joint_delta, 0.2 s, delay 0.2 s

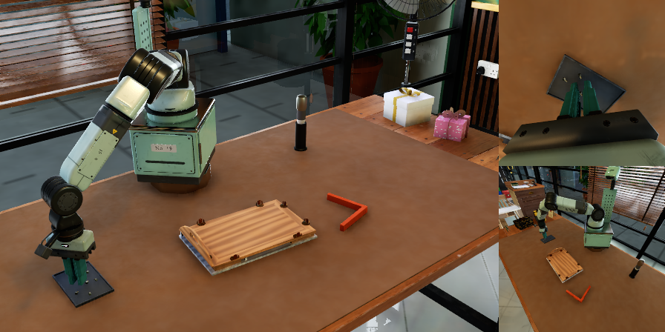R joints 78 71 -37 82 -127 -45 -42, -97 -579 39, 0 0 -100, -100 4 0, 12. Camera 485 -1601 875, -14 88 -45, 99 15 -2

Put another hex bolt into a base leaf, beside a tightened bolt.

R504517502476499497507500
